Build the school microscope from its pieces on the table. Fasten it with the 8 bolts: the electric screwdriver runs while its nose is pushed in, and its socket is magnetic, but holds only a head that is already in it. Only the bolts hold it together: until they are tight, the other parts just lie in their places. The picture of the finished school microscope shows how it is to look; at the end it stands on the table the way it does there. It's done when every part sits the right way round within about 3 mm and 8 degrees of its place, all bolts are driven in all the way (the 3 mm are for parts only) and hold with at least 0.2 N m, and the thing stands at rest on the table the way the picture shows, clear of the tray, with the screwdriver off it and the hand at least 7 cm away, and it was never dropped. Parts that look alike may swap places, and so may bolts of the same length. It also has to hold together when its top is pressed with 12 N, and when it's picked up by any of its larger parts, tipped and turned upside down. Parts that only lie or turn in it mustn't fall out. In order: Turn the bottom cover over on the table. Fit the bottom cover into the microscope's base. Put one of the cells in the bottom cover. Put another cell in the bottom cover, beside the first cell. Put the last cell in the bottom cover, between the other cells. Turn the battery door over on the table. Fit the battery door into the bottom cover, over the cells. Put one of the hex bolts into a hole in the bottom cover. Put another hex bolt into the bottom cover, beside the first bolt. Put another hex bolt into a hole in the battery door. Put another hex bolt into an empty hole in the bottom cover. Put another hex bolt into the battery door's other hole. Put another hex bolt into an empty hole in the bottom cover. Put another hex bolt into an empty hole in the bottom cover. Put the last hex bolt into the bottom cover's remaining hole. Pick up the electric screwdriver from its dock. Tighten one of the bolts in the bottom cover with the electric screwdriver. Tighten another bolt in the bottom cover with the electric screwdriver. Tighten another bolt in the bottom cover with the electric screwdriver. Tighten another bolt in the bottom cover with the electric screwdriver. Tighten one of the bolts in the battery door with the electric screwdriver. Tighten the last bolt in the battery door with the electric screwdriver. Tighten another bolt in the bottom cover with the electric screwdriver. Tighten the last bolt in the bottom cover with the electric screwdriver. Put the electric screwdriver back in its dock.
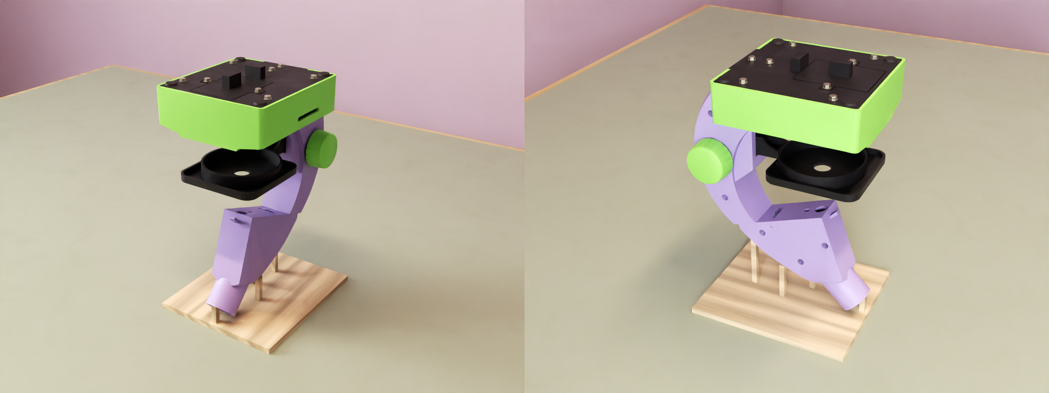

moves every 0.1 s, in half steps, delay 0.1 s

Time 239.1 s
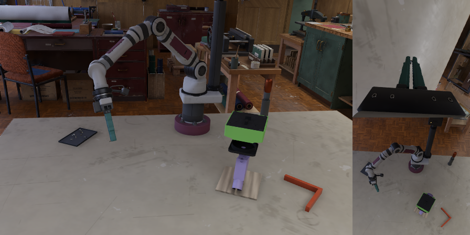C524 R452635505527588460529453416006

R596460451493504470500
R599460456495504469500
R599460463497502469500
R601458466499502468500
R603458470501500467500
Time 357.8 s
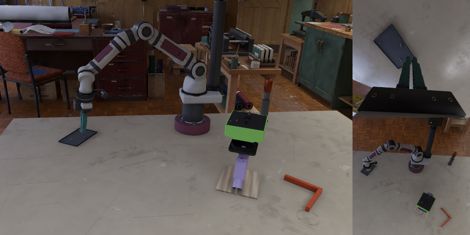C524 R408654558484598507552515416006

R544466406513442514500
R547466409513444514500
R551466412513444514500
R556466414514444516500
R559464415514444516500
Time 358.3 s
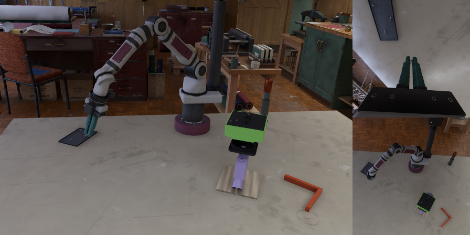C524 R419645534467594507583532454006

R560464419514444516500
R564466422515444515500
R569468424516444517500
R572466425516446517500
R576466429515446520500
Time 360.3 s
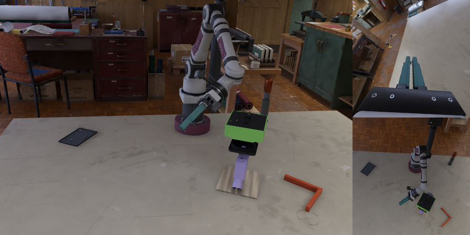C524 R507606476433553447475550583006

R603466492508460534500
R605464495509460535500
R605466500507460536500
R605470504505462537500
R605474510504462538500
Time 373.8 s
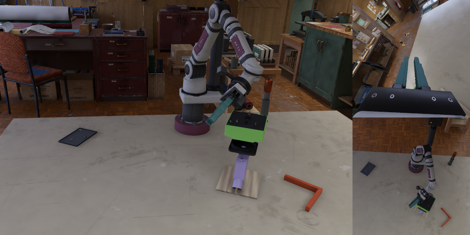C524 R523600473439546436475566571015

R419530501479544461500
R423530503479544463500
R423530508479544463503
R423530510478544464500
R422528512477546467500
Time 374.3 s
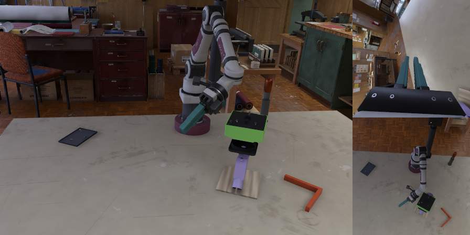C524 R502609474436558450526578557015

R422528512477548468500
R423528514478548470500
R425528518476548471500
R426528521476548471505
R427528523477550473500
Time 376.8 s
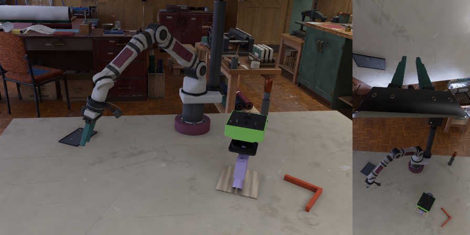C524 R419646519468595502475493403026

R454526560486558489503
R455524561487560490500
R456524563488560492500
R458526564490558491497
R460526563489558490500
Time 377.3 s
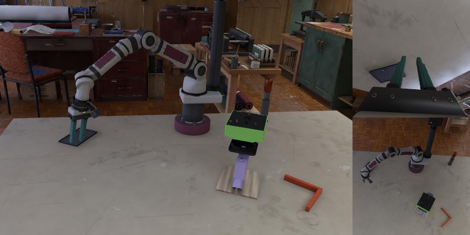C524 R407653534479598504429488431029

R460524563489560490500
R463524564492560491500
R465526565493558490500
R467524565493558490500
R472522560494552492500
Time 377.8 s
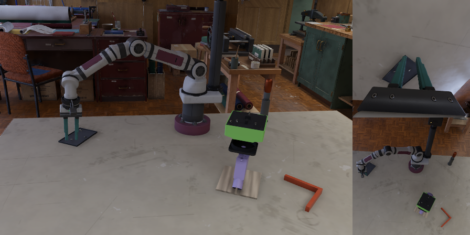C524 R397659550491600503403492477026

R477518552495544493500
R484514538496532495500
R490508526497522497500
hold
hold
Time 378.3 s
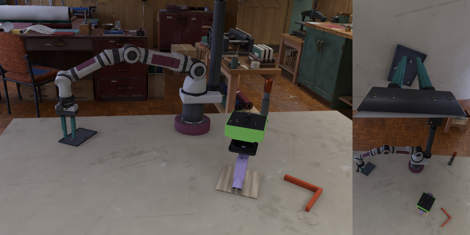C524 R392664561498600500401498513026

R500500500
hold
hold
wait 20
R500502500500502500493
R500508500
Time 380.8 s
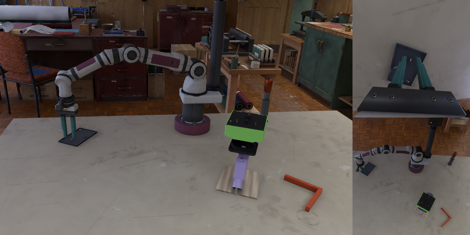C524 R392664562498600500401498514026

R500514500501500497493
R503520501501500497500
R503520501
R502516499
R500510500
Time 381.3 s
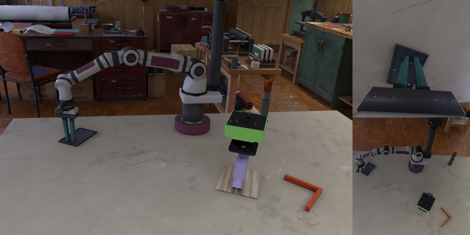C524 R392668562499600501401499515014

hold
hold
R500500500500500500486
hold
hold
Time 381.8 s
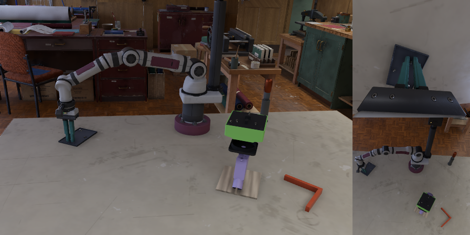C524 R392668562499600501401499515007

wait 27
R500496500
R500490500
R502482495
R506474484497496499500
R513466466493490499500
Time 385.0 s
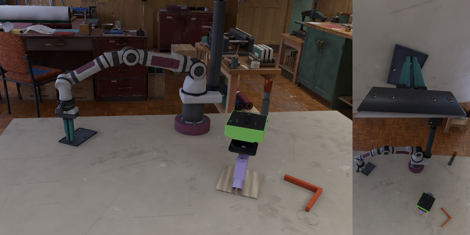C524 R392666562499600501401499515006

R522462446489484496500
R534462428487480495500
R544464411484476494500
R549466404482474493500
R556468403481472491500
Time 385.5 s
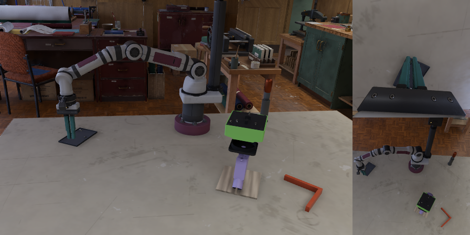C524 R399657547502600492400502500006

R560468404481472491500
R564468406480472489500
R565466410480472489500
R568466411480472489500
R573466413482472488500
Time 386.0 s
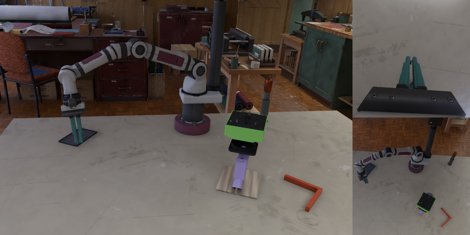C524 R415649523513597478403508475006

R577464418482472488500
R581464421482472488500
R583464426481472487500
R587464429483472486500
R588464433483472486500
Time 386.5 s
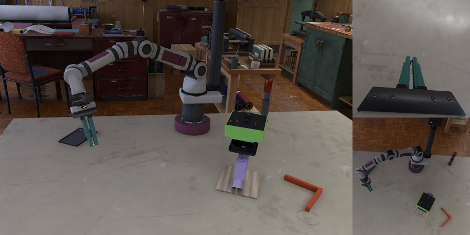C524 R435640502528591470413511451006

R592466436485474485500
R593466439485474485500
R596466445484472483500
R599466448484472483500
R600466454486472482500
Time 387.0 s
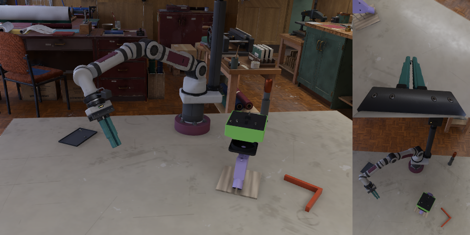C524 R459630486546582467429512430006

R601464457486474482500
R604464463487474481500
R606464467487472481500
R605464471487472481500
R607464475487474481500
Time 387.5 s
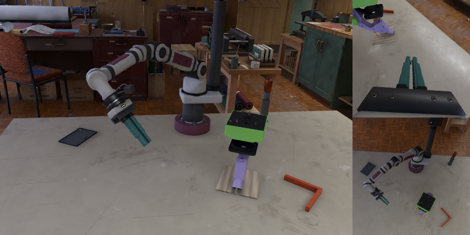C524 R486621476565571472450512414006

R607464479489474481500
R606462484489474481500
R608462487491474480500
R610462493491474480500
R610464497492474477500
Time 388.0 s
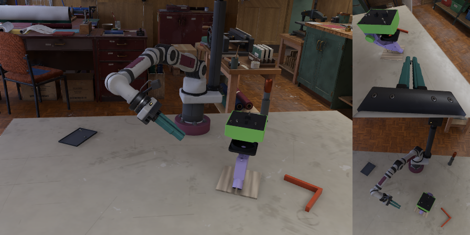C524 R513611472580557483473509404006

R611464504492474477500
R609464509493474479500
R609462513493474479500
R608464516495474478500
R605468519497476477500
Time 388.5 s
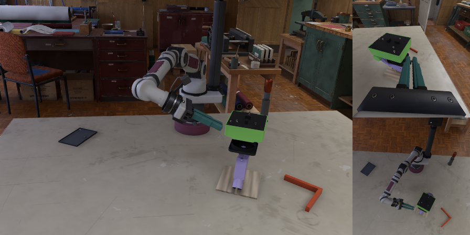C524 R542601474591542500497506400006

R602476523497476477500
R594486524497478479500
R578496523497482484500
R558504518499486487500
R538510512499490492500
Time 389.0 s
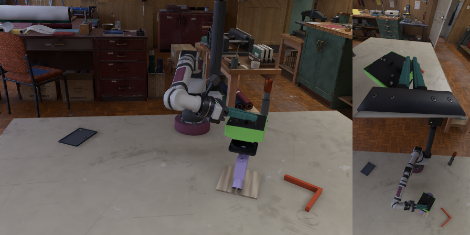C524 R566596480595526517517502402006

R518512505
R505510502
hold
hold
hold
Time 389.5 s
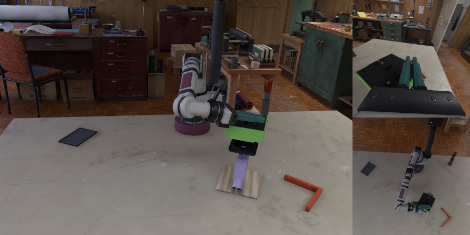C524 R571598482595522521522500402006

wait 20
R501504497
R502506495501500497500
R502508495
R501508497
R500510500
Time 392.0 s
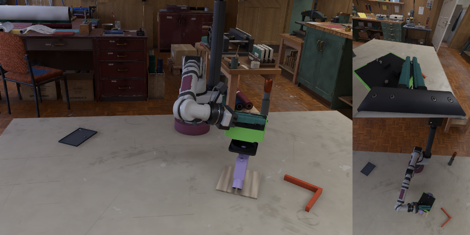C524 R571599481595521521522500402006

R500510500
R500510500
R500508500
R500500500
hold
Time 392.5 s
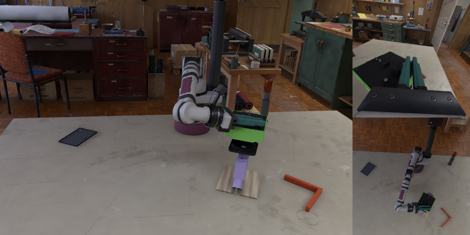C524 R571600481596520521522500402006

hold
hold
hold
hold
hold
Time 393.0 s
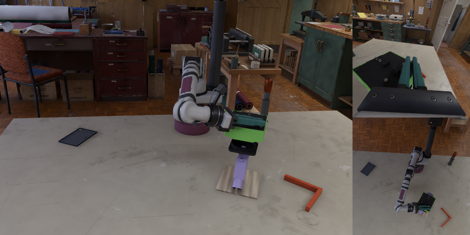C524 R571600481595521521522500402006

hold
R503502501
R504502500
R503502501
R501502502
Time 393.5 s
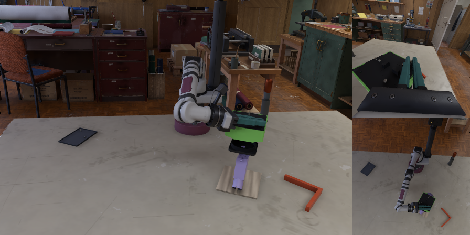C524 R572600481595521521522500402006

R499502503
R496502502
hold
R496504502
R497504499
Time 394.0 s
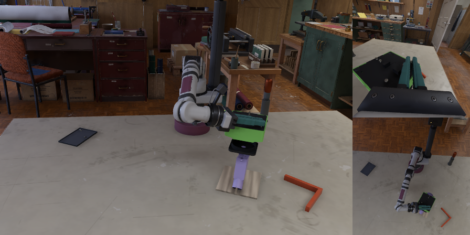C524 R571600481595521521522500402006

hold
R497502499
R499502498
R498504496
R500504496
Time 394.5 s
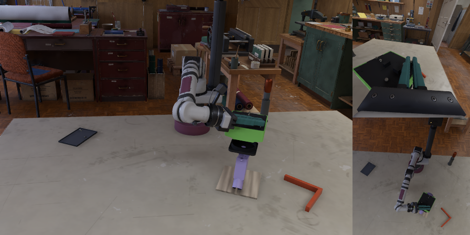C524 R571600481595521521522500402006

R501504497
R504504498
hold
R504502500
hold
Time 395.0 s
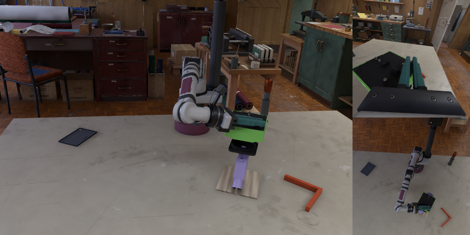C524 R571600480596521521522500402006

hold
R499500503
R497500503
hold
hold
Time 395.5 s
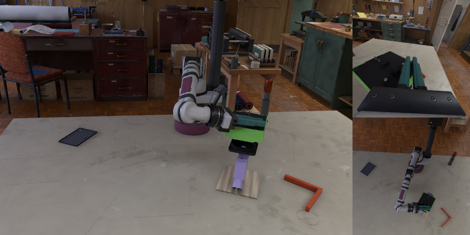C524 R571601481596521521521500402006

hold
hold
hold
R500500500
R504502498
